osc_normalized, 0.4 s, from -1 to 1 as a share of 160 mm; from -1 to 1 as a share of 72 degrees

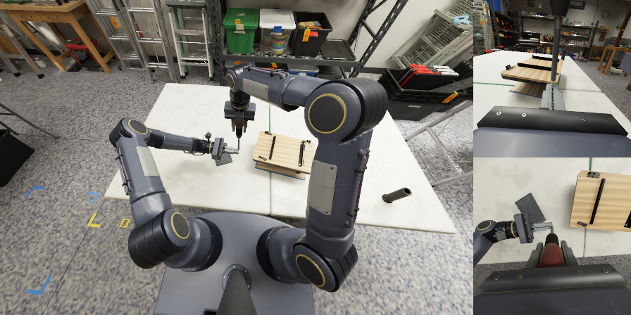R 492 40 297, -1 1 -100, -1 -100 -1, 35. L 493 51 123, -1 -99 -10, -100 1 0, 2. Base. Camera 42 8 798, 52 5 -85, 10 -100 0

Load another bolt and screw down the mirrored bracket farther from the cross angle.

[0.000, 0.000, 0.000, 0.000, 0.000, 0.000, 0.99, 0.001, 0.001, 0.064, 0.000, 0.000, 0.000, 0.99, 0.000, 0.000, 0.000]
